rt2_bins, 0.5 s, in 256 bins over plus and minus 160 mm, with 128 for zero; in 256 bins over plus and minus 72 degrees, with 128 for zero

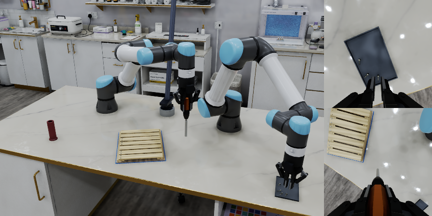R 478 267 294, 1 2 -100, -62 78 1, 30. L 605 756 61, 1 -1 -100, 38 92 0, 12. Camera 1807 642 905, -85 -32 -41, -34 94 -2

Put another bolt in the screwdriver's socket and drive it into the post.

0 128 128 128 128 128 128 191 128 128 121 128 128 129 219
